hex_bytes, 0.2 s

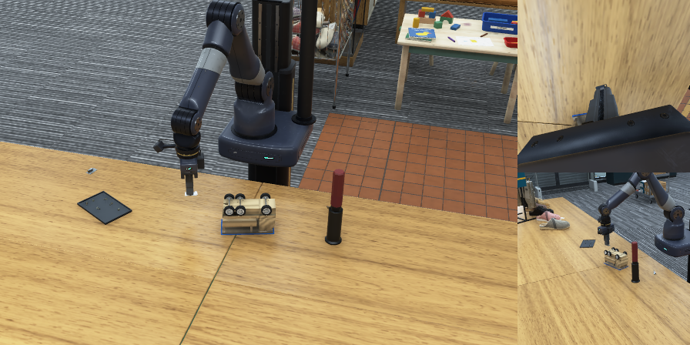R -193 1037 1582, -1 100 1, -13 -1 99, 5. Base. Camera 1120, 0 53 85, 100 -1 0

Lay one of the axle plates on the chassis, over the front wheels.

76F7C57617FA801BC0FFF800800800
